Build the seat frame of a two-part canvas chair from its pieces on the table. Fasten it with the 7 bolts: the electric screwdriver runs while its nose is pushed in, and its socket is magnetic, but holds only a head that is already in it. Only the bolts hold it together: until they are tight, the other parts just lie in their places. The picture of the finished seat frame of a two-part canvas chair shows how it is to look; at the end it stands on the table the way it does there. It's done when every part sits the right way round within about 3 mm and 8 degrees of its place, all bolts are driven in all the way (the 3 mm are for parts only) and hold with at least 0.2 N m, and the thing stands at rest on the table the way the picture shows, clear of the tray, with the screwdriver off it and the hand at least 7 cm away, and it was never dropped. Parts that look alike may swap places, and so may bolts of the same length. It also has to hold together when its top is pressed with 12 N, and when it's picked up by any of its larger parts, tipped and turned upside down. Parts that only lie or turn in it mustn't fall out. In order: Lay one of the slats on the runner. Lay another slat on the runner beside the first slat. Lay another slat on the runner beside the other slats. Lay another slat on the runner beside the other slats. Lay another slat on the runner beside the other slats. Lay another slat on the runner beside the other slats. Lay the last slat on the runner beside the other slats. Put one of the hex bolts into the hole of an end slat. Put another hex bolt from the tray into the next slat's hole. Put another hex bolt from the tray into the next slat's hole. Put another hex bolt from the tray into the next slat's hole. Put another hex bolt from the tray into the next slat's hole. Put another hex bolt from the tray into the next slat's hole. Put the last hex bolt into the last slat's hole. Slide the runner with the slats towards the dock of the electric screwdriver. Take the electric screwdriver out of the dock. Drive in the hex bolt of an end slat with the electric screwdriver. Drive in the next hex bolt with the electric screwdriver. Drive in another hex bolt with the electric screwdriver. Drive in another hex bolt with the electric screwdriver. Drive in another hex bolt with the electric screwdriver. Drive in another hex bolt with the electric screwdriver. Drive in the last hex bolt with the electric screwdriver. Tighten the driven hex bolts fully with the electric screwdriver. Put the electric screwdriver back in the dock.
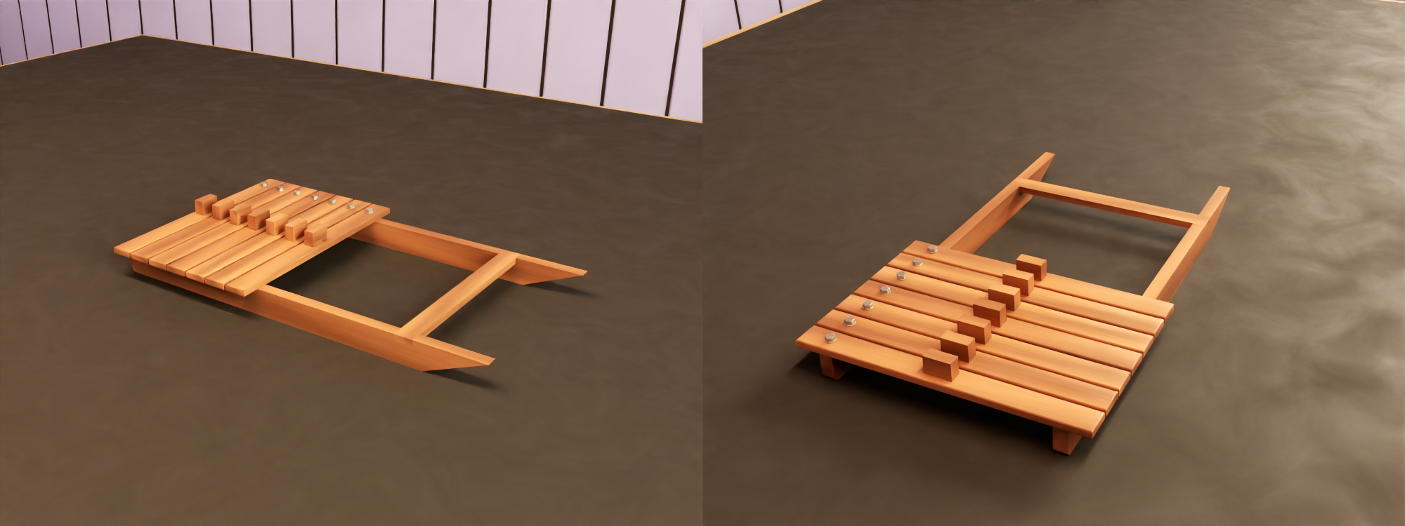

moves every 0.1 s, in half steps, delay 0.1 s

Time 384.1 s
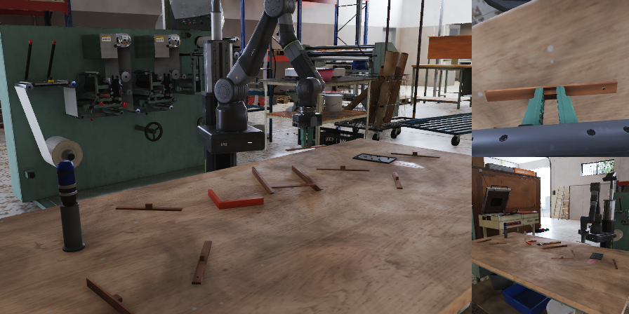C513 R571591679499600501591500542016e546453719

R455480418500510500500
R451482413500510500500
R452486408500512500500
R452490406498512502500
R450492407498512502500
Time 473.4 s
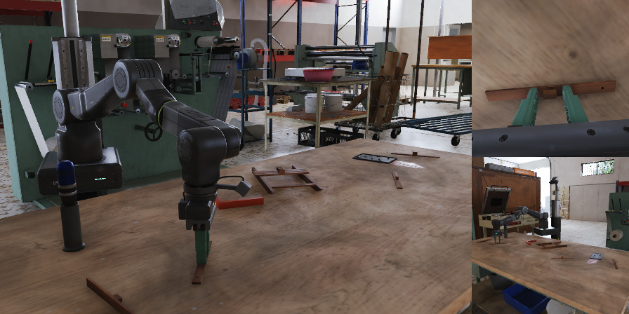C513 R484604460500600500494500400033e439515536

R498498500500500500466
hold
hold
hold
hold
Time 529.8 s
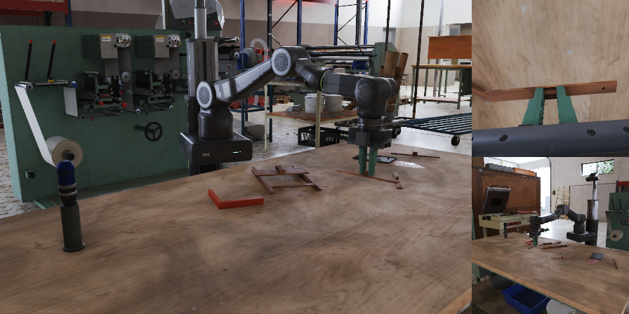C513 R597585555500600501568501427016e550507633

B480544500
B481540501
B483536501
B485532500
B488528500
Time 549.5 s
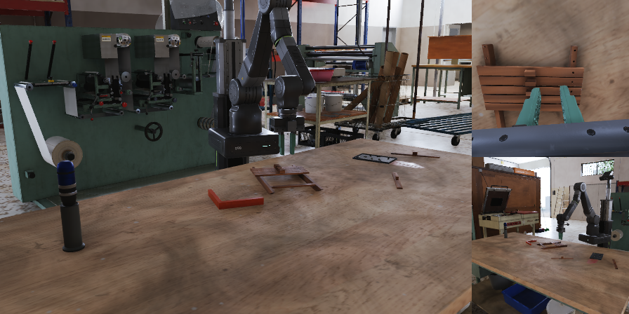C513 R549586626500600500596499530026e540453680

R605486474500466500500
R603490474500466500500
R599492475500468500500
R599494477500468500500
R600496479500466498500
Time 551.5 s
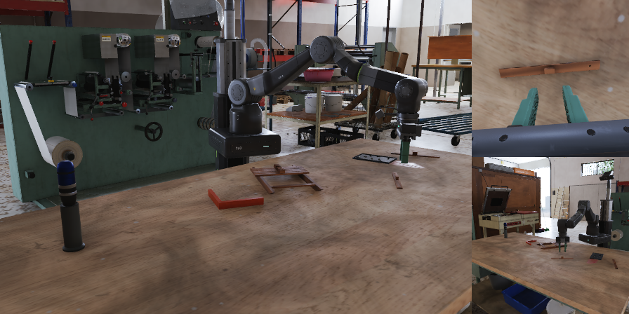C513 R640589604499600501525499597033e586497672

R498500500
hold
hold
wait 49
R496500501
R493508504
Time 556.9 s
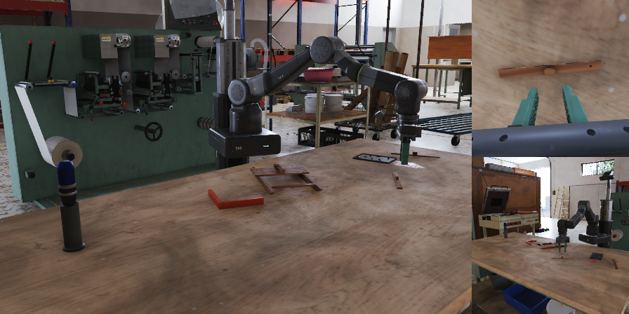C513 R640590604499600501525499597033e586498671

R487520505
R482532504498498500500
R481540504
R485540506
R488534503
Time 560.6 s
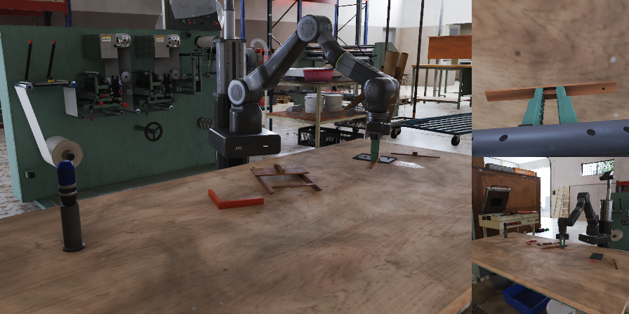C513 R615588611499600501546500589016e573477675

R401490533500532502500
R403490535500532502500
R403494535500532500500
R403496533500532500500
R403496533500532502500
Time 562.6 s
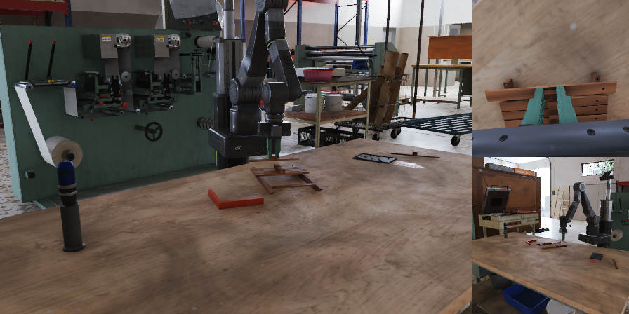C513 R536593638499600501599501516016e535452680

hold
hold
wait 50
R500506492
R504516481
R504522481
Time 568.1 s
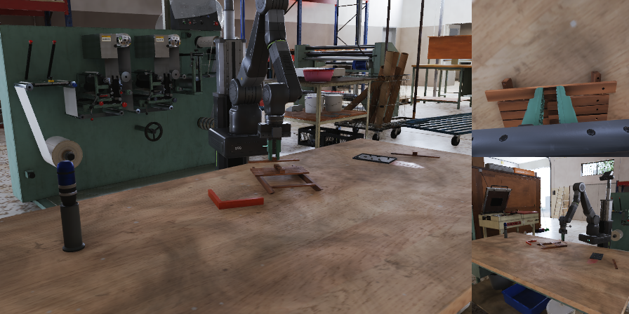C513 R536594636499600501599500516016e536453679

R503522487
R501516496498498500500
R500510500
hold
hold
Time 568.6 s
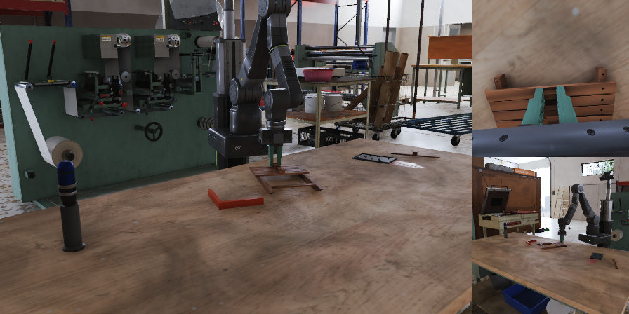C513 R537598634499600501599501517016e538456674

hold
hold
hold
hold
hold
hold
hold
hold
hold
hold
hold
hold
hold
hold
hold
hold
hold
hold
hold
hold
hold
hold
hold
hold
hold
hold
hold
hold
hold
hold
hold
hold
R500502502
hold
hold
R500502502
hold
hold
R500502502
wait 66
R500502502500498500515
R500502502500498500510
R500502502500500500500
hold
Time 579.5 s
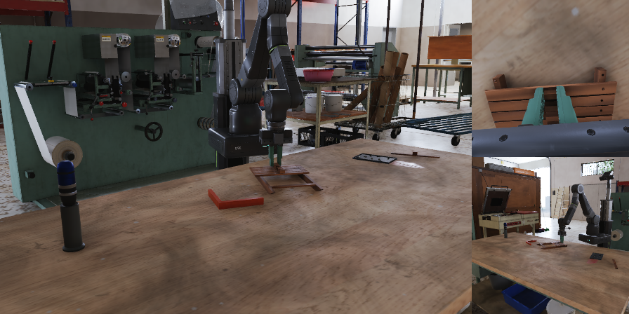C513 R537599634499600501598500518023e538457674

hold
R498492502
R498484502
R503470505500498500500
R512458508500494500500
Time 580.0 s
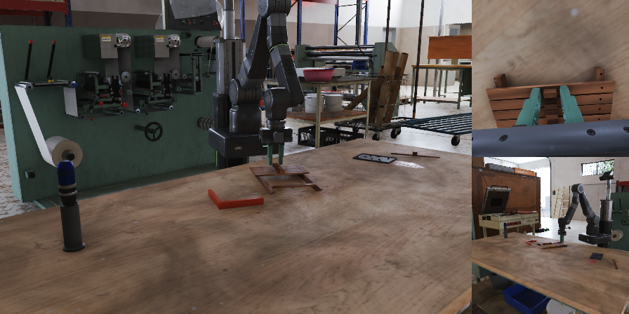C513 R537597634499600501598500518026e537456675

R535454517500484500500
R560456527500472500500
R580466537500462500500
R591476541500456500507
R594484542500454500500
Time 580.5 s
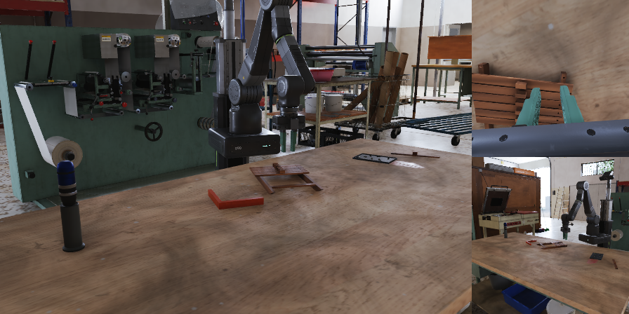C513 R551587640499600501592501540026e540449686

R594486542500454500500
R596486542502454498500
R600488541502454498500
R599490539500454498500
R595492538500454500500
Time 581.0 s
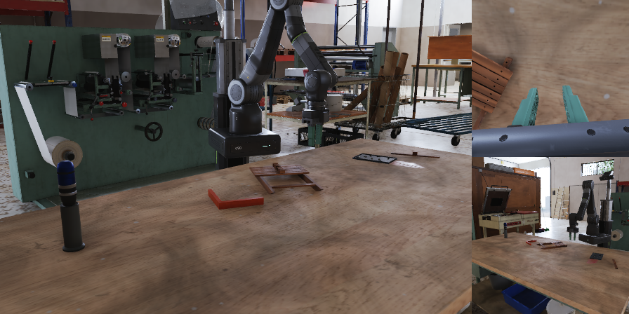C513 R577583651499600500567501575033e551448697

R593494538502454500500
R594494542502454500500
R594492544500454498500
R595492546500454498500
R596494544502454498500
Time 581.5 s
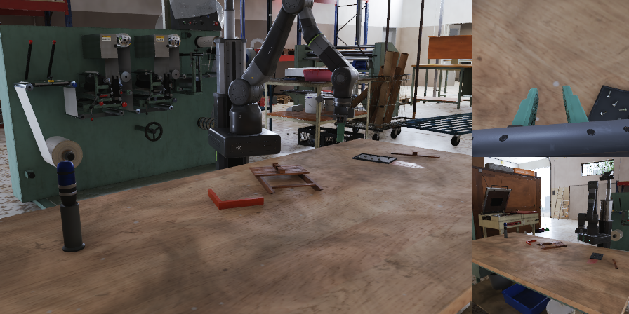C513 R603581662499600500529501596033e562451704

R598496541502454500500
R595496540500454500500
R596496542500452498500
R596498542502454498500
R596500542502454500500
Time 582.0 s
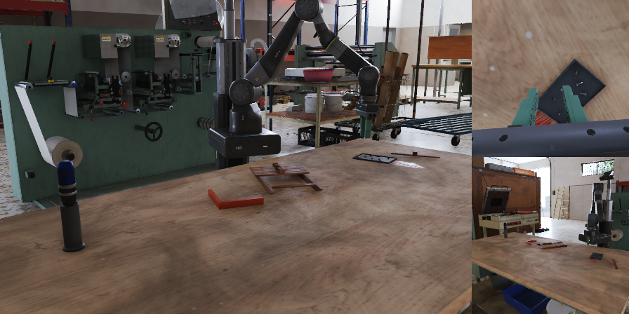C513 R629581673499600500485500599033e574457711

R596502542500454500500
R598502541500454498500
R598504541500454498500
R596506544502454498500
R596508544502454500500
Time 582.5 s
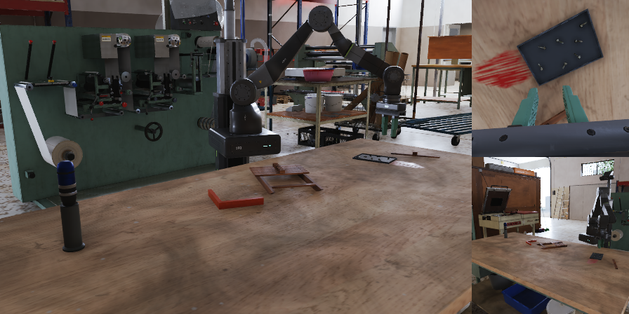C513 R656582684498600500445499584033e588467717

R596510542500454500500
R593512540500456498500
R587512538500458498500
R571514531500464498500
R553518525500474498500
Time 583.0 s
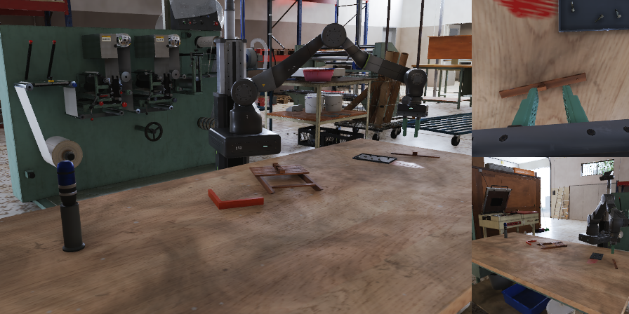C513 R681585694498600499416499555033e602483722

R532516513502484498500
R516516507502492500500
R505512503500496500500
R500508502
R498502502
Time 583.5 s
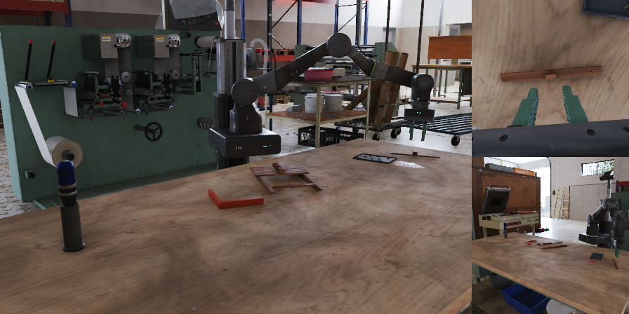C513 R687590696498600500411499545033e608493724

hold
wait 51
R498500498
R495512497
R493528495
R492544494500502498500
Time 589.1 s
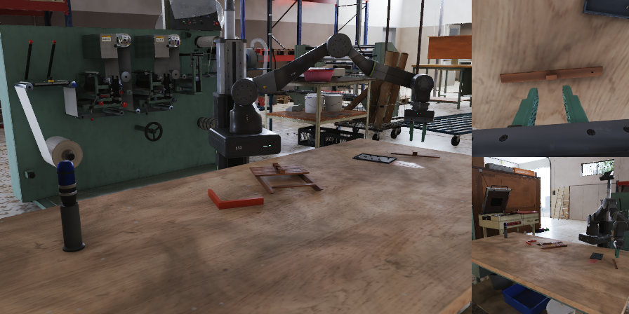C513 R687591696499600500411499545033e608493724

R492552494
R495542495
R498528498500500500500
R498514498
R498508500
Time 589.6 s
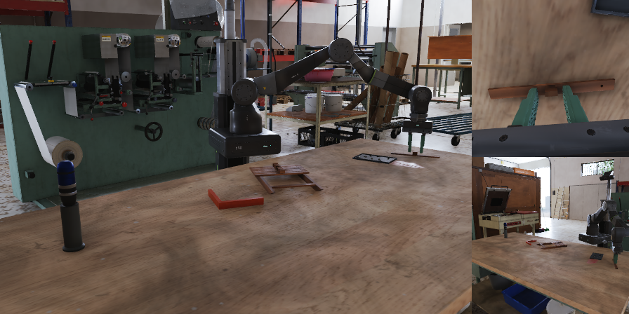C513 R686603695499600500411499546033e610498723

hold
hold
R498498500500500500466
hold
hold
hold
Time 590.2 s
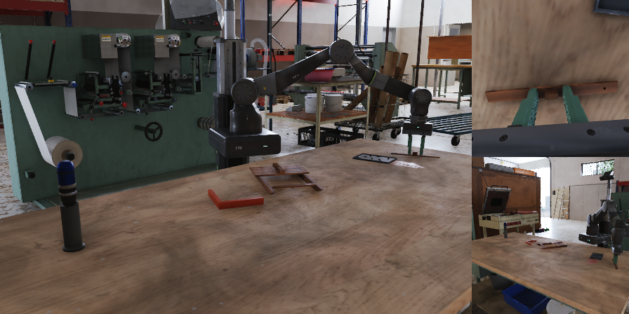C513 R686604695499600500411499546033e611499722

hold
hold
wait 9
R498496500
R496480501
R494462499500502500500
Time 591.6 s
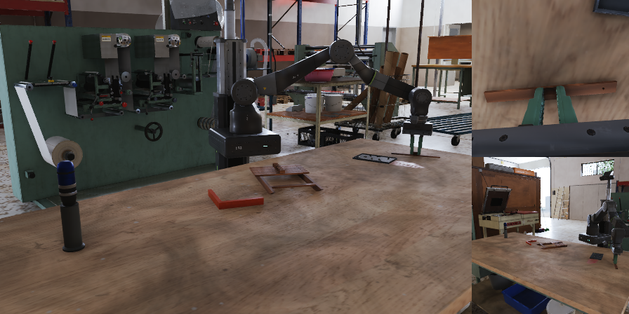C513 R686604695499600500411499546016e611499722

R478446495500508500500
R460440489500518500500
R437442477500530500500
R417456470500540500500
R404470467500546500500
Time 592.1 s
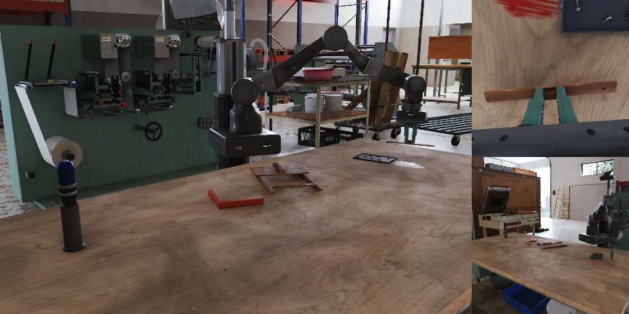C513 R676590691499600500420499560016e604486721

R398480466500548500500
R398486466500546502500
R397488464500546502500
R395488465500548502500
R392486467500548500500
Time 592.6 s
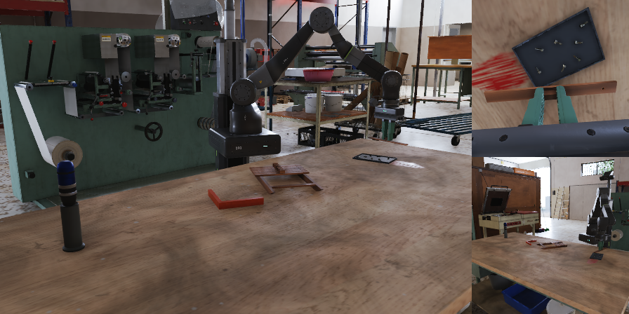C513 R649586682499600500454499589016e589468716

R392488467498548500500
R393490465498548500500
R397492464500548502500
R397494464500548502500
R398496466500548500500
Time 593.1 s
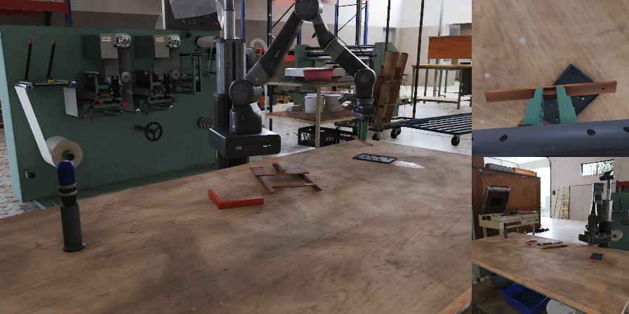C513 R621583673499600500497500600016e574456711

R396498466500546500500
R395498465500546500500
R397498464500548502500
R397496464500548502500
R395496465498548500500
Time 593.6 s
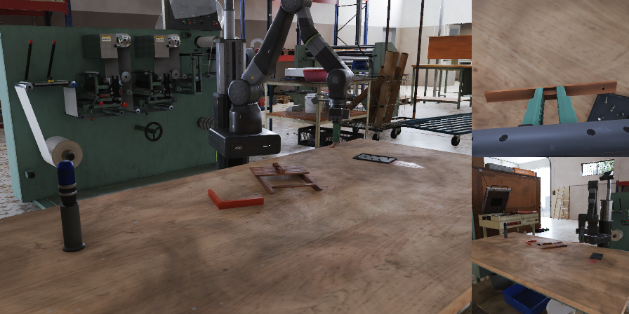C513 R594583663499600501541499591016e561450705

R395498465498548500500
R397500464500548500500
R397504464500548500500
R397506464498548502500
R397506464498546502500
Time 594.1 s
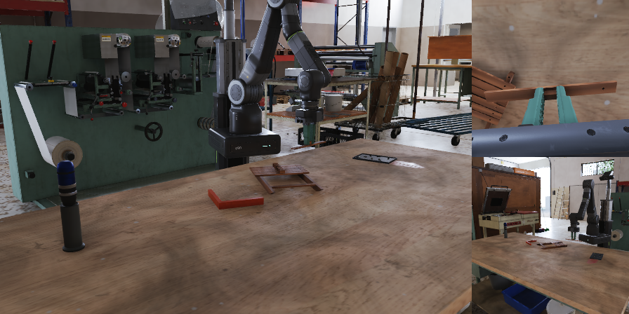C513 R567584654500600501576499565016e548446699

R398506466500546500500
R400508468500546500500
R404510467498544502500
R422518473498536502500
R442524480500528502500
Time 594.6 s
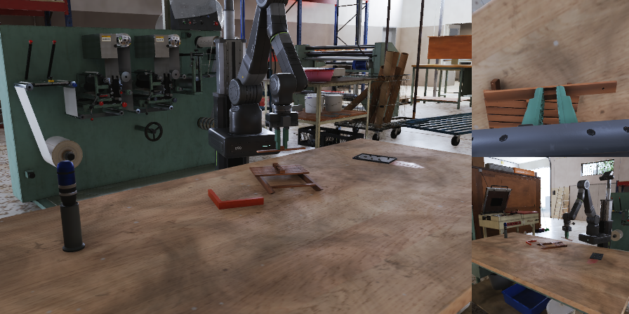C513 R541586644500600501596500528016e537446690

R464526488500516500500
R482524494498508500500
R494518499
R500512502
hold
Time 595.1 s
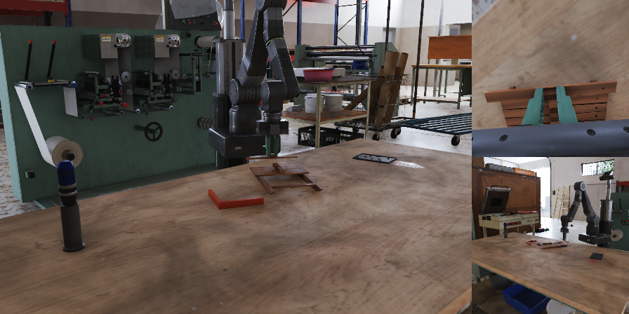C513 R535592642500600500599500517016e535450682

hold
hold
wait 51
R501506496
R504514489
R505520487
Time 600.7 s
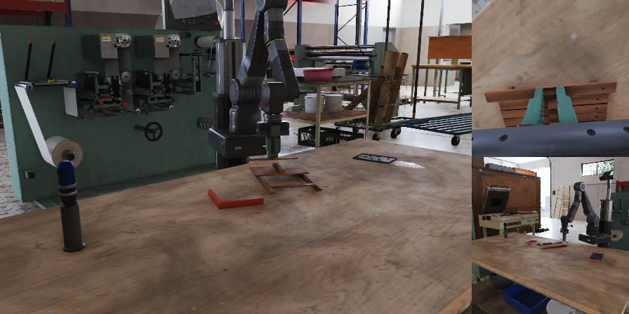C513 R535594641500600500599500517016e535451681

R505522487500500498500
R502520491
R500514498
R500508502
R500506502
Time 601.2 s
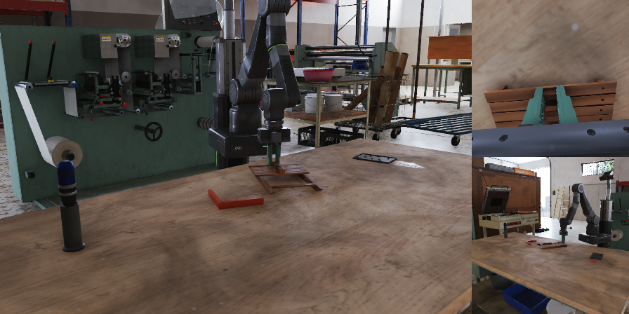C513 R536599638500600500599499517016e537455676

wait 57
R500502500500500500515
R500502500500500500510
hold
hold
R498500502
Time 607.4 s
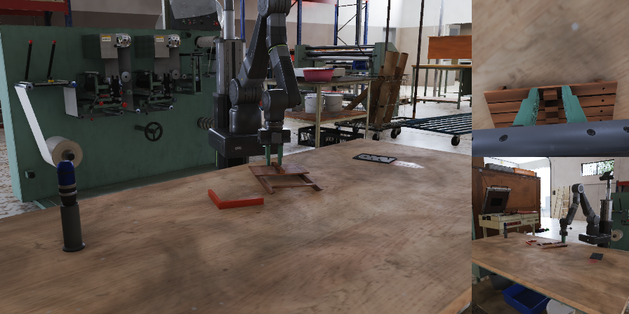C513 R536599638500600500599500517031e537456675

hold
hold
R498496502
R498488502
R503472503500498500500
R508458506500494500500
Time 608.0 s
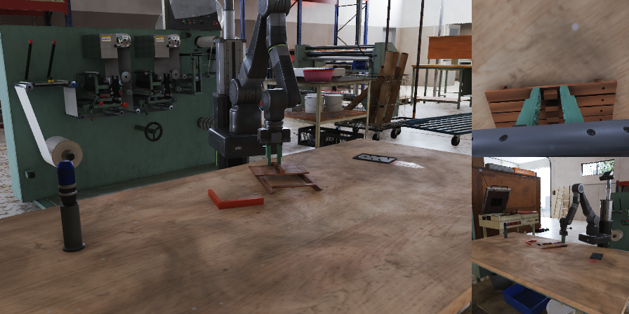C513 R536598638500600500599500517026e537455676

R525452513500484500500
R548454522500472500500
R571462531500458500500
R587472538500448500484
R596482544502442500500
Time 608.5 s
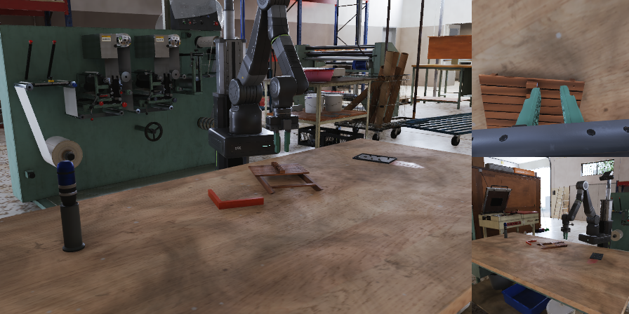C513 R546587643500600500593500537026e539448688

R599488547502440500500
R599490547500440500500
R598490543500440500500
R598490541500440498500
R598490541502440498500
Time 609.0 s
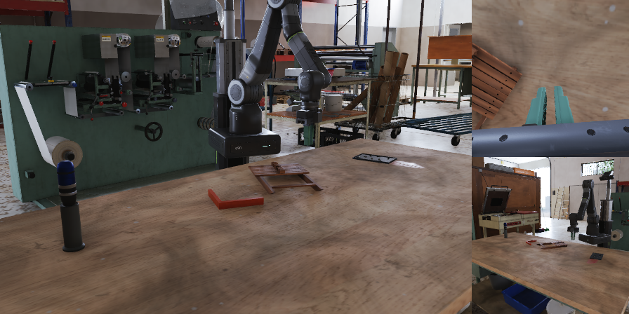C513 R572584654499600501560500580010e550447699

R598492543502440500500
R598494543500440500500
R598496543500440498500
R596496542502440498500
R596496542502440500500
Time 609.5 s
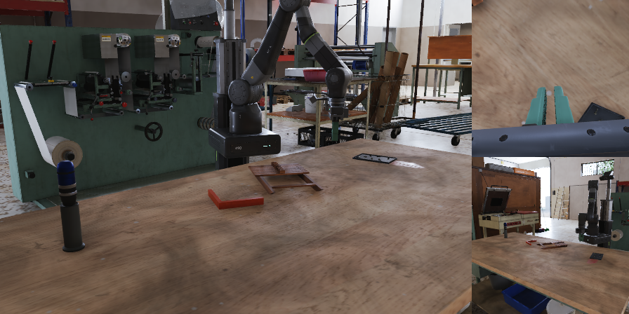C513 R598582665499600500508500600010e561449707

R594496542500440500500
R594500542500442498500
R596504542500442498500
R593506540500442500500
R589504537500446500500
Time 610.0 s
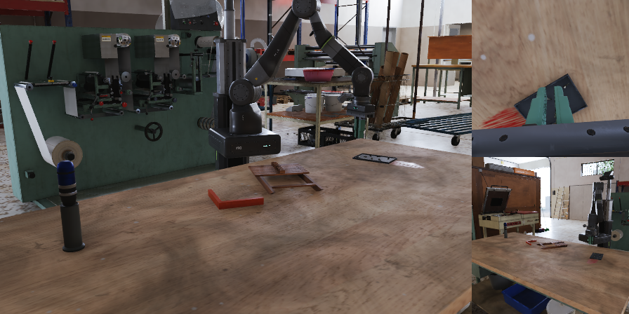C513 R624582676498600500454499589010e574455713

R575504530502454498500
R557504526502466498500
R539506518500478498500
R524508513500486498500
R512508506500492500500
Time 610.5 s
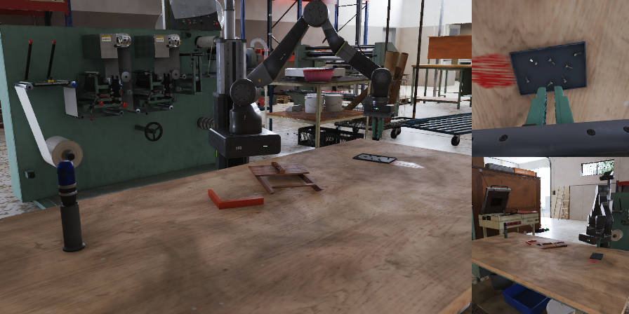C513 R642584684499600500424499565010e583462717

R505506503
R500506502
hold
hold
R498498500
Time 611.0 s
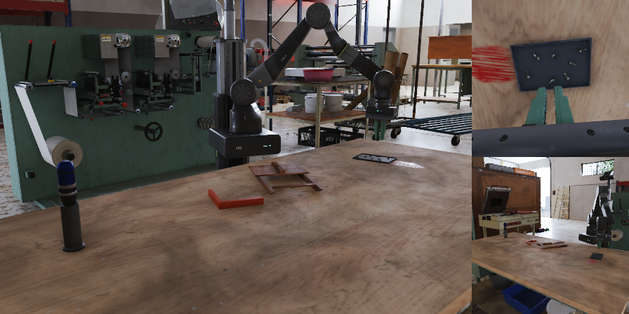C513 R644586684498600500422499563010e585464717

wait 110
R498500502502506498500
R501504504502514498500
R501508506502530498500
R501514506503542497500
R499516506503552495500
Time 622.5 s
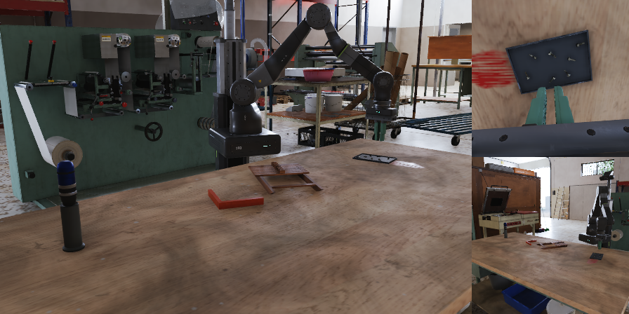C513 R645587685500600501433499574010e586464717

R501518506503558495500
R502518508503558493500
R503518505503556493500
R501514504501546496500
R500512502501534496500
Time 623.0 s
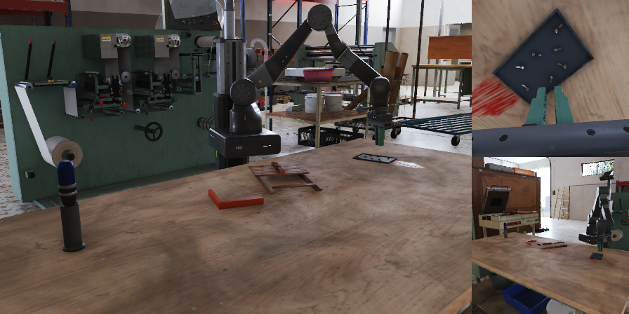C513 R646593687506600502478500598010e587466717

R498510502500522498500
R498508500500514498500
R498506500500508498500
R498504500
hold
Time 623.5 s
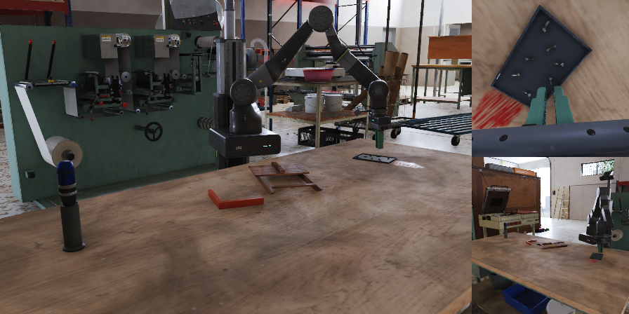C513 R646595687508600500494500600010e588467717

hold
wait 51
R498500500
R494508499
R487518499
R484526500
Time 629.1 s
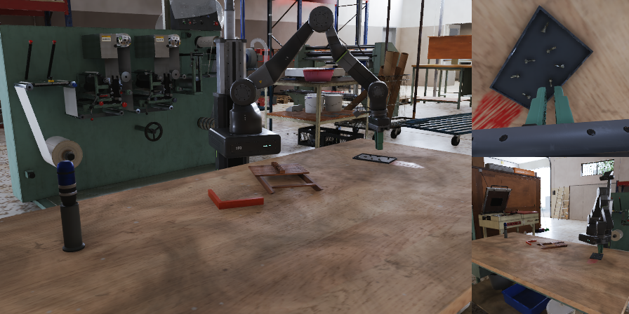C513 R646597687508600500494500600010e589467717

R484530500
R488528501
R494522501
R498514500
R498510500
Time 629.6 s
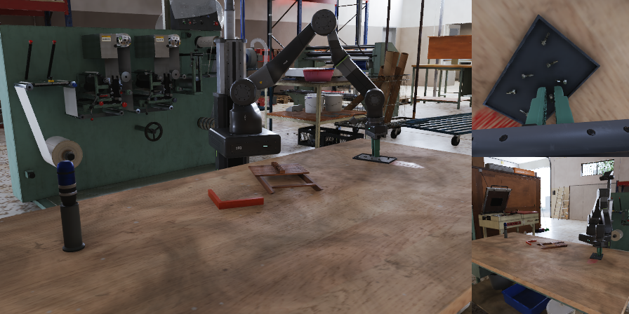C513 R643604687508600500494500600010e591471716

hold
hold
R498504500500500500489
hold
hold
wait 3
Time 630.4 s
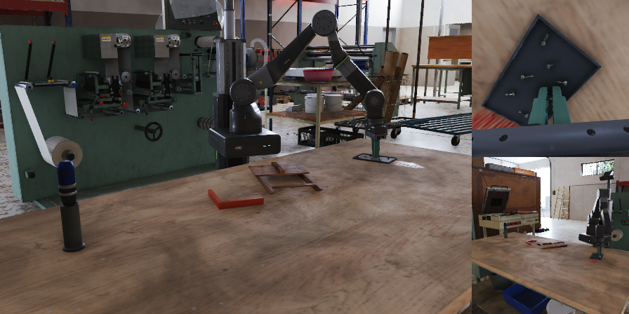C513 R643605687508600500494500600006e592471716

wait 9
R498496500
R498480498
R490462494501498504500
R476450485500494510500
R457452473498490519500
R434464456497486530500
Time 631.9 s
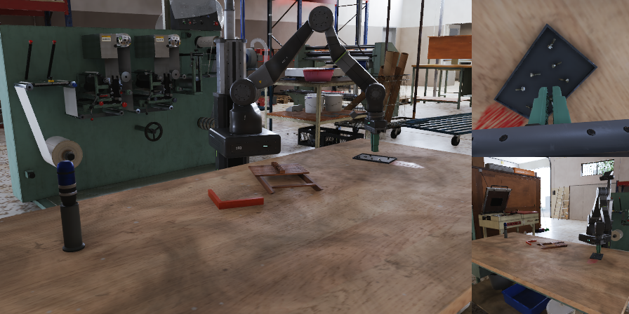C513 R640597685503600501491500600006e588467715

R417474443494482538500
R408482439491480543500
R406484438489480543500
R403484436488480544500
R403484434486480544500
